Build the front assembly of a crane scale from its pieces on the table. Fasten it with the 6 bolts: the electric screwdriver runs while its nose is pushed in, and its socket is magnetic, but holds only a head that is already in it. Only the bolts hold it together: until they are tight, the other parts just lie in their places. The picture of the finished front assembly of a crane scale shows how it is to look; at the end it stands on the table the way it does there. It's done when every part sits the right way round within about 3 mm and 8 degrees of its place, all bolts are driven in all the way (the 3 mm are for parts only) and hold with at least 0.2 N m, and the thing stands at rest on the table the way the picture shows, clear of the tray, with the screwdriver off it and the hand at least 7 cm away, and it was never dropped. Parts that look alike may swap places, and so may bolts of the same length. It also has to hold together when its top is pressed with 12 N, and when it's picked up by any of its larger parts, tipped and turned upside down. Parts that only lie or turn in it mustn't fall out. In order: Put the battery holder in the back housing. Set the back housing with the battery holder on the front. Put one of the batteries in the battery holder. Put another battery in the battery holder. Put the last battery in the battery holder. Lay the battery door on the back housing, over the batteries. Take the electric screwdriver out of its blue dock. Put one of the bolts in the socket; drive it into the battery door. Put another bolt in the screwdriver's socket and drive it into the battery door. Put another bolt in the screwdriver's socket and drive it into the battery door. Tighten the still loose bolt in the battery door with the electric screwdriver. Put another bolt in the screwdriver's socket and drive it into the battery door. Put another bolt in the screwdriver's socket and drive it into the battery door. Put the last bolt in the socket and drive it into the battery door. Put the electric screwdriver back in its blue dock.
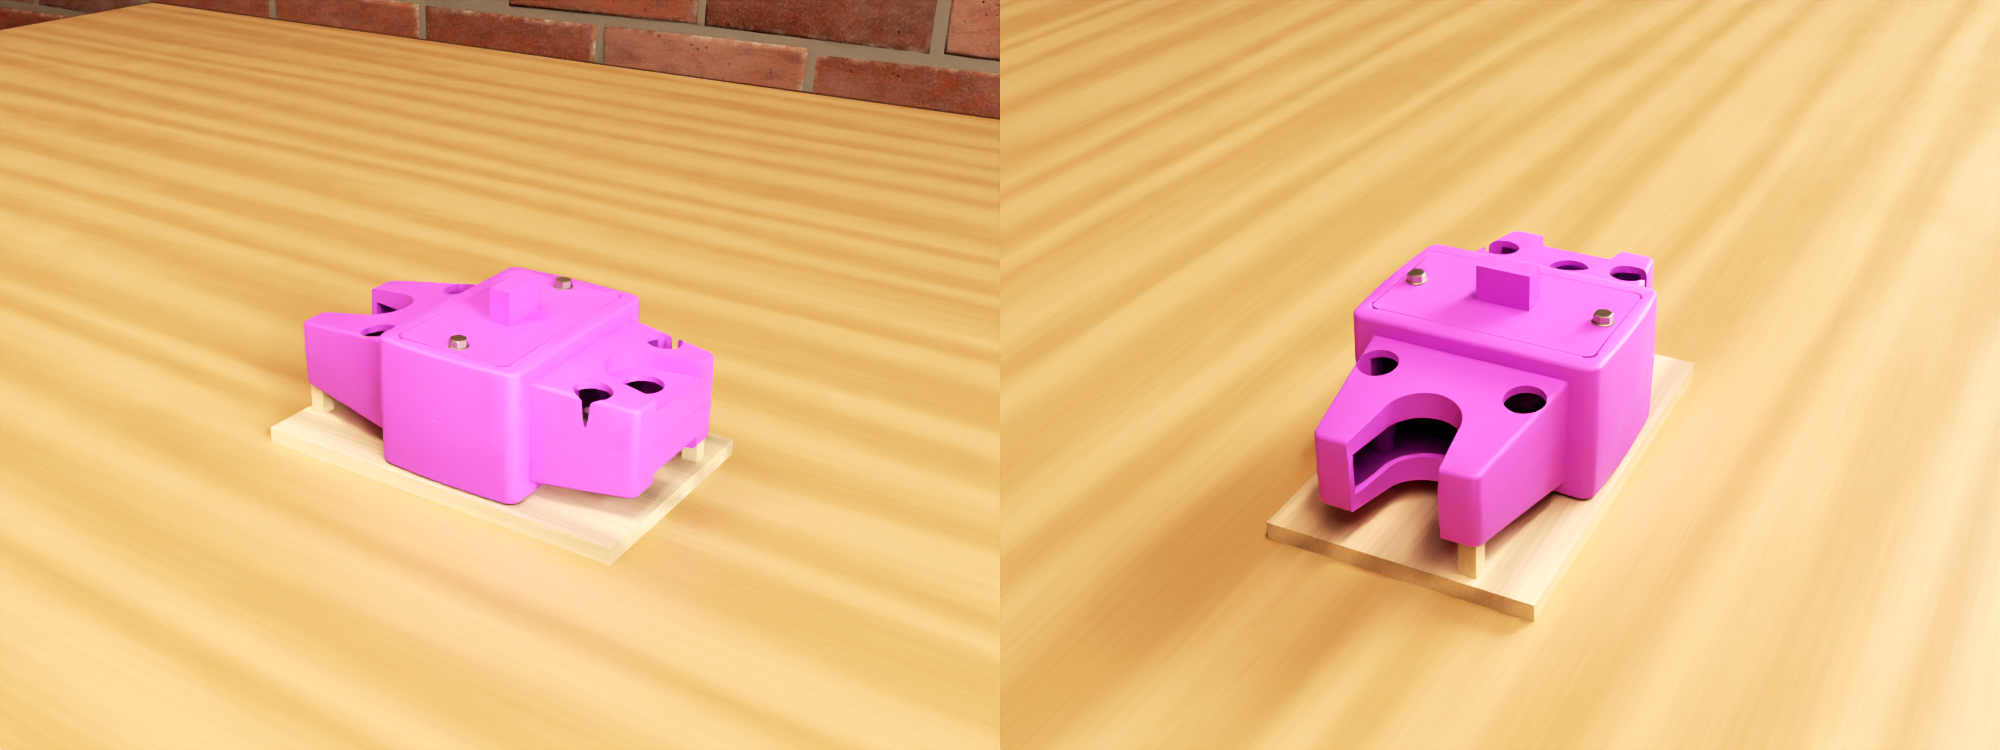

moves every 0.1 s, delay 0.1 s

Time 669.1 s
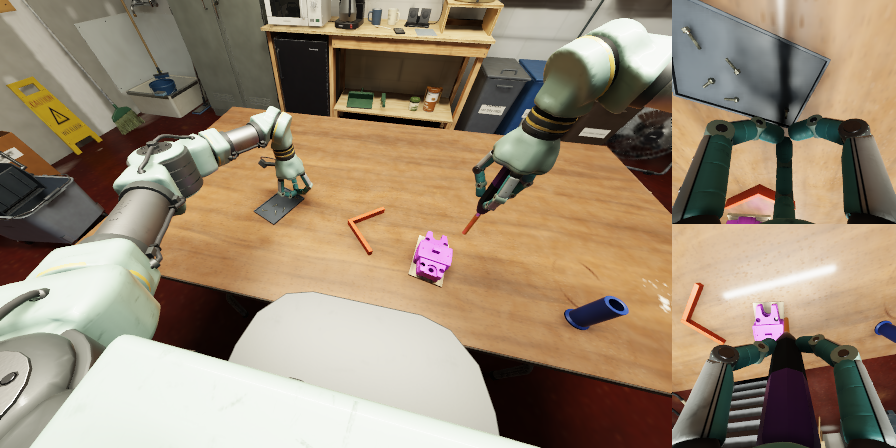C551 R584583337499600502555502417026t500482646i519512647m481511646e624525277 L469632390510599497476505597008t500515631i509495630m491495630e423564332

Rt502522488
Rt502522488
Rt502522488
Rt502522488
Rt502522488
Rt502522488
Rt502522488
Rt502522488i461481471
Rt502522488
Rt502522488
Rt502522487 L500500499
Rt503522487 L499503499500501500500
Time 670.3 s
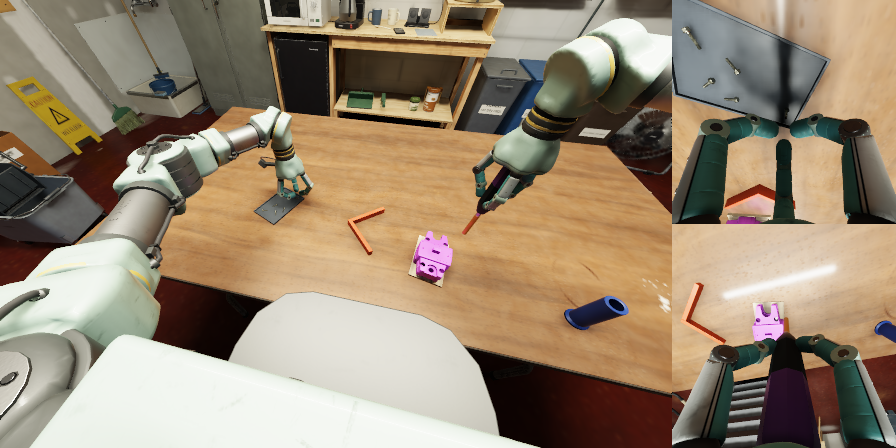C551 R584583337499600502555502417026t500482646i519512647m481511646e624525277 L469632390510599497476505597015t500516633i513492633m486492633e423564332

Rt503522488 L499505499500502500500
Rt503522488 L499506499500502500500
Rt503522488 L500505499501502500500
Rt503522488 L500505499501502500500
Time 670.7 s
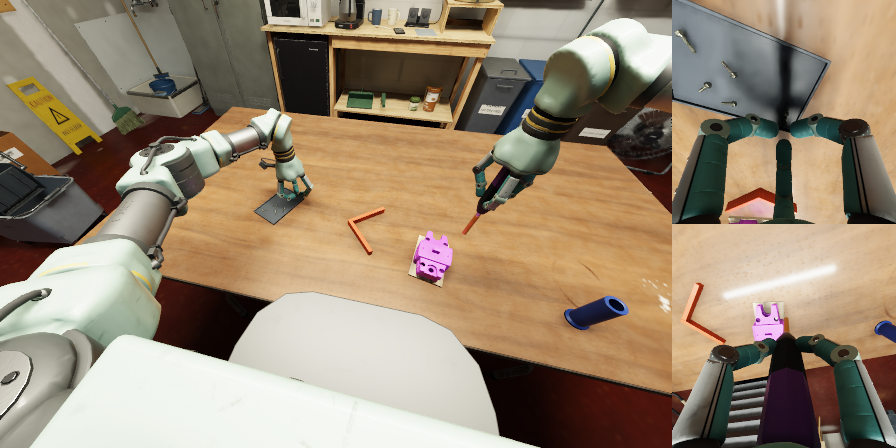C551 R584583337499600502555502417026t500482646i519512647m481511646e624525277 L468634390510599497477505597015t500516633i513492633m486492633e424565332

Rt503522488 L500504499500503500500
Rt503522488 L499504499500502500500
Rt503522488 L499504499
Rt503522488 L499505499
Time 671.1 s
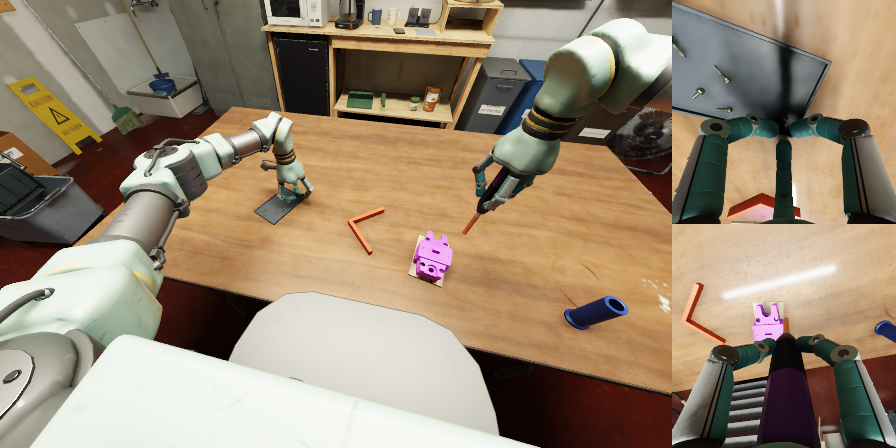C551 R584583337499600502555502417026t500482646i519512647m481511646e624525277 L468636390510599497480505598015t500516633i513492633m486492633e425566332

Rt503522488 L500505499
Rt503522488 L500505498
Rt503522488 L500498498
Rt503522488
